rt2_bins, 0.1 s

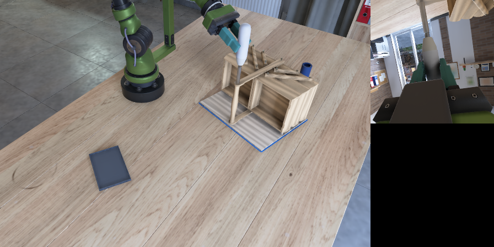R 374 32 1072, 87 -25 -43, 27 96 0, 33. Camera 708 -728 1533, -41 59 -69, 82 57 1

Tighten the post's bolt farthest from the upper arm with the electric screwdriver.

0 128 128 128 128 128 128 255
